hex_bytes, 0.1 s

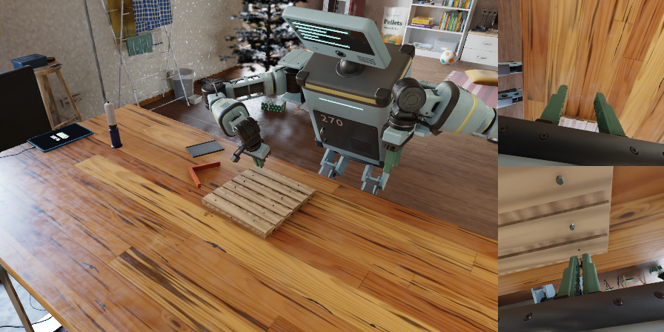R 47 757 1236, 24 89 39, -80 -4 60, 6. L 402 551 898, 0 100 1, -63 1 -78, 41. Base. Camera 818, 0 53 85, 100 -1 0

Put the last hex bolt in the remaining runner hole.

80580780A800800800FFA8008008008008008009F6800800800
